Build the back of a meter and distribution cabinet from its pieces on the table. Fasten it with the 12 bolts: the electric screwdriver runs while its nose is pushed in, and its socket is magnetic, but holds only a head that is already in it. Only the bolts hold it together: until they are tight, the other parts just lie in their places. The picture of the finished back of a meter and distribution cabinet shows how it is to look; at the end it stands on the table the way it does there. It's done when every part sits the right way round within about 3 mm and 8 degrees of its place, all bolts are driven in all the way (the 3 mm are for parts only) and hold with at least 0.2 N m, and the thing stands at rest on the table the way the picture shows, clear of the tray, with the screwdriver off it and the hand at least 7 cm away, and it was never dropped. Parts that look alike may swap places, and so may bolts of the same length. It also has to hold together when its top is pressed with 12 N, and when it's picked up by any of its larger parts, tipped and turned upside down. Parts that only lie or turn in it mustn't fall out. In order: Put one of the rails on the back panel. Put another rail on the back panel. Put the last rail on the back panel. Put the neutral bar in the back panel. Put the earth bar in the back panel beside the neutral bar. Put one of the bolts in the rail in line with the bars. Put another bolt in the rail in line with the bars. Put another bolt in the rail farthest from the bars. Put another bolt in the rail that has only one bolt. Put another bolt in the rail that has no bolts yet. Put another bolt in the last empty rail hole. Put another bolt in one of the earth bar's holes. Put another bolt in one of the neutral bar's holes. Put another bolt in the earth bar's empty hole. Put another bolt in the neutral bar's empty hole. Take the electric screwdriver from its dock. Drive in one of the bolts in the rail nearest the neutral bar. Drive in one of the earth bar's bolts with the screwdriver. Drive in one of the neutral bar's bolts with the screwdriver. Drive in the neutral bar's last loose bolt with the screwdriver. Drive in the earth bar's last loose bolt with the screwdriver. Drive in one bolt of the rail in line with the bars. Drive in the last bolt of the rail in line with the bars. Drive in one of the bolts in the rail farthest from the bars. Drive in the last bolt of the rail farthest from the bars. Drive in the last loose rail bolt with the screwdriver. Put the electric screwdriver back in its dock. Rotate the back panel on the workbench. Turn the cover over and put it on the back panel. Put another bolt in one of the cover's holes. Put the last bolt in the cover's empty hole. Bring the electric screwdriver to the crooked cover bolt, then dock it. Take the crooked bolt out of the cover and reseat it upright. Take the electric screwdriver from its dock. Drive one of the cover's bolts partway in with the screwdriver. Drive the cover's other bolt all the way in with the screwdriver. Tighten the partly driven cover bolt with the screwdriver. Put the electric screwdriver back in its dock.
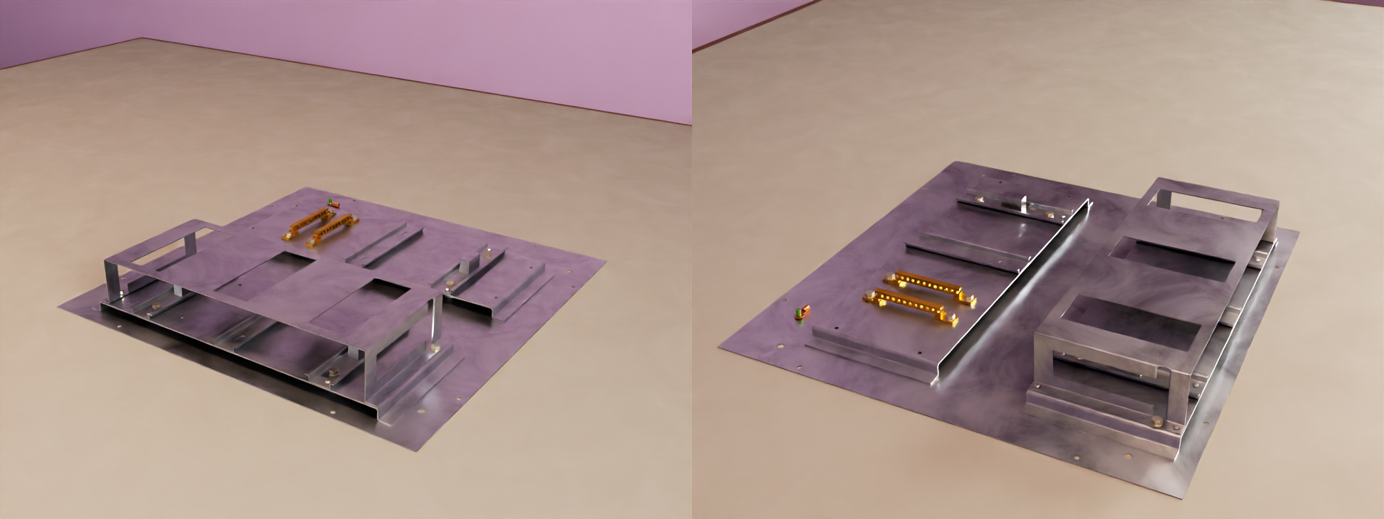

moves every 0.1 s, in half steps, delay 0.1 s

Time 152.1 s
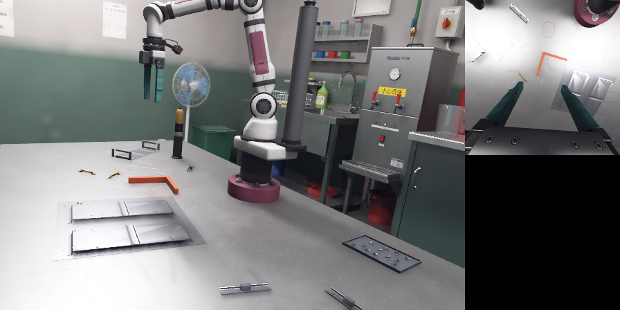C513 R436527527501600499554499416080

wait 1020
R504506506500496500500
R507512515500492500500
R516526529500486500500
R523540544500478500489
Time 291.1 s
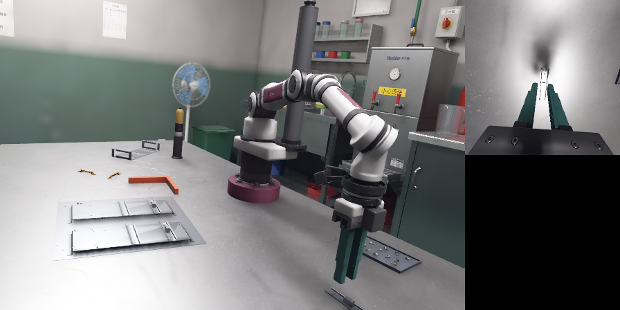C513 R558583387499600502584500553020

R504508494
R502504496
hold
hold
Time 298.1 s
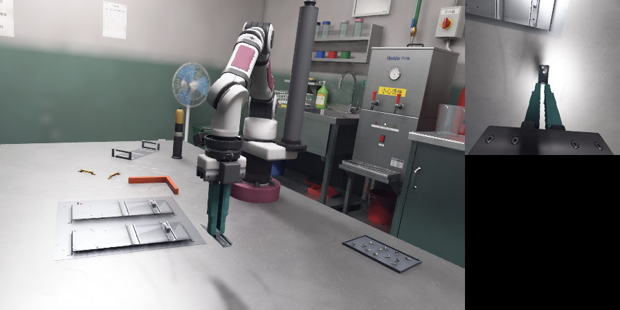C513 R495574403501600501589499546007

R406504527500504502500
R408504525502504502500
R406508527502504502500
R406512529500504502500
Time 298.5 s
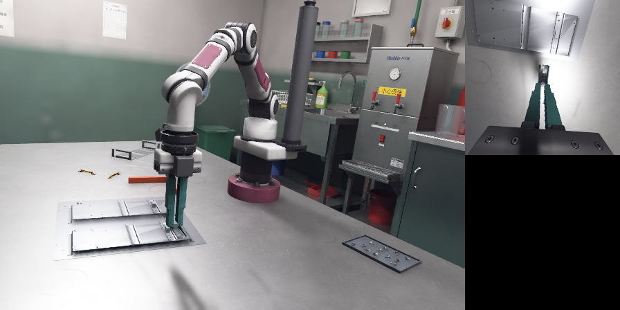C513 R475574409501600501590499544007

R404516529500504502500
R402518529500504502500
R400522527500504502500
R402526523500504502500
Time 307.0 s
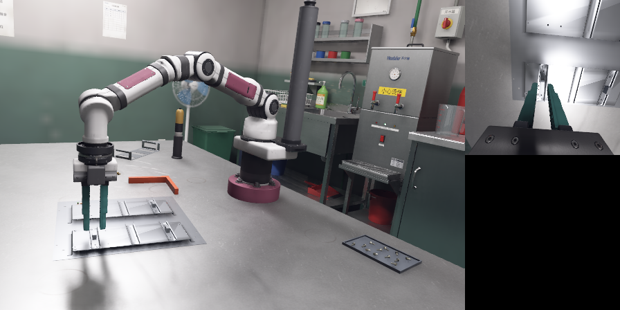C513 R434585422500600501592499538020

R486478551500510500500
R480486575502512500500
R480492587502514498500
R481496593500516498500
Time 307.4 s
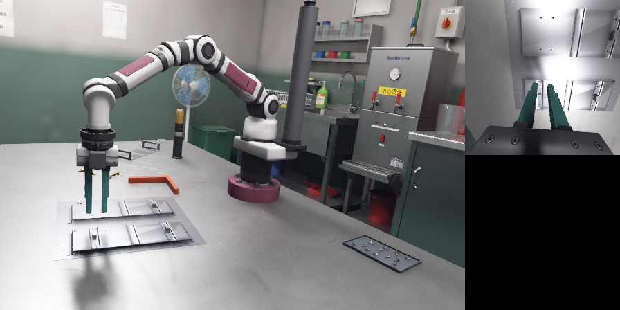C513 R430581434500600501595500531020

R481498595502516500500
R479498597502516500503
R477498599502516500500
R475500598502516500497
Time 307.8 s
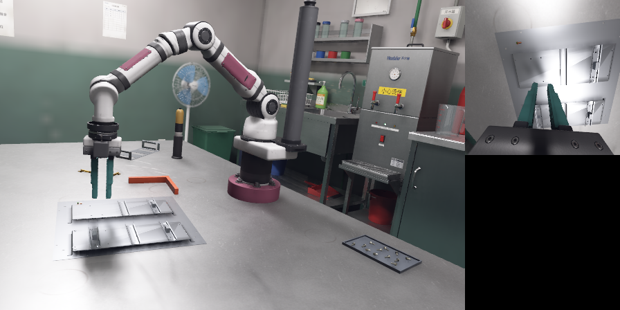C513 R426581452500600500598500521020

R475500596502516498500
R479496595502516498500
R477496593502514500500
R475500590502514500500
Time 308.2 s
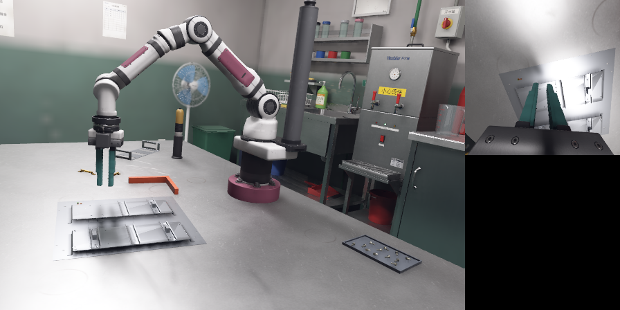C513 R420580476501600500600499507017

R477502597504516500500
R478500605504516500500
R478502605502516500500
R479506599502516500503
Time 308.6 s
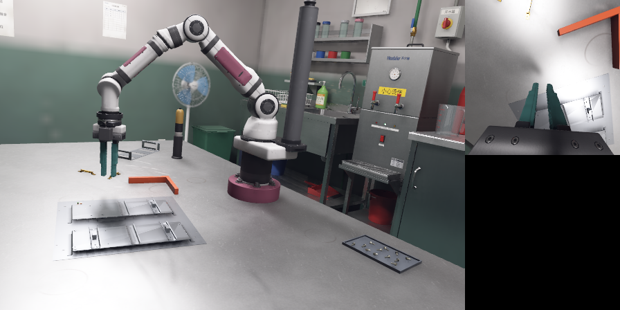C513 R415580497501600500600499496017

R479506597502516500500
R477504597502516500496
R479506597502516500500
R481512595502516500500
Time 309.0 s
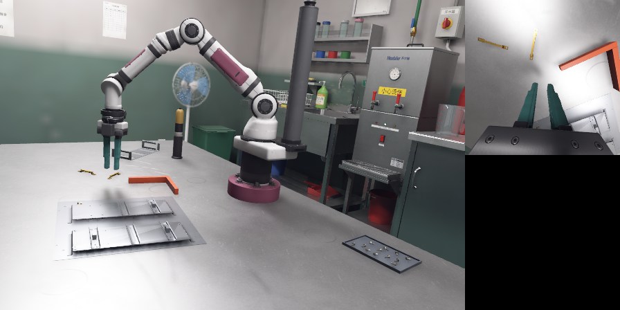C513 R411581518501600500599499484014

R482514585502514500500
R485516569502510500500
R488514547502506502500
R490514525502504502500
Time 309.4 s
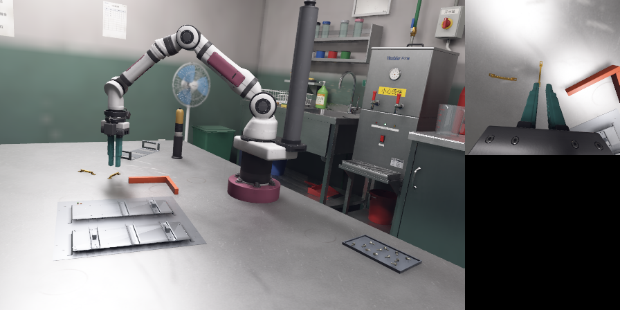C513 R407584534501600499597499475014

R493510512
R496506504
R498502502502500500500
hold
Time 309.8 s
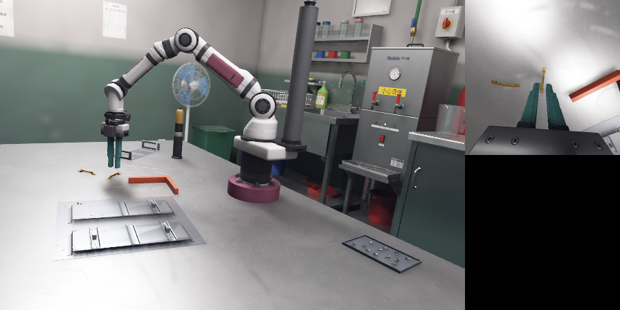C513 R406586536501600500596499473014

hold
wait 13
R500502500
R500506500
R502512500
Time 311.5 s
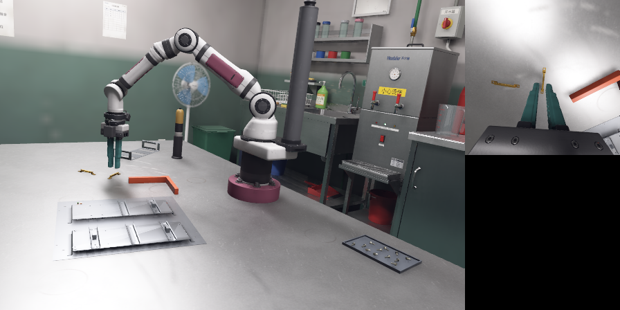C513 R406586537501600501596499473014

R502518500
R502522500
R502524500
R500520500
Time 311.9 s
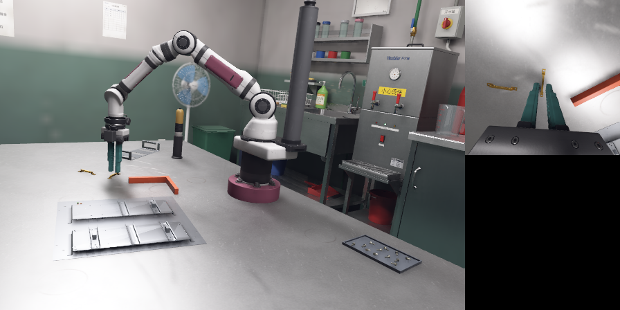C513 R406591537501600501596499473014

R500512500
R500508500
hold
hold
